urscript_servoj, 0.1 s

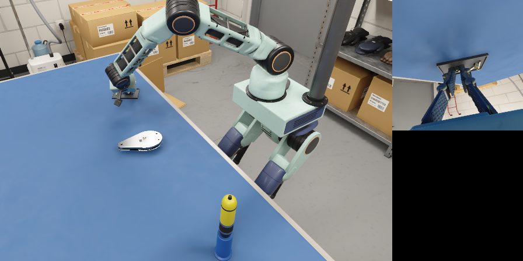R joints 10 57 -30 92 -34 39 -63, 400 -456 26, -32 -63 -71, 89 -45 0, 14. Torso joints 279. Camera 769 655 752, -42 -64 -64, -84 54 1
servoj([0.1821, 0.9885, -0.5178, 1.6111, -0.5942, 0.6802, -1.1061])
rq_move(230)
set_torso([0.279])

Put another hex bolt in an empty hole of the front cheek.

servoj([0.1815, 0.9744, -0.5184, 1.6155, -0.5952, 0.6866, -1.1129])
rq_move(240)
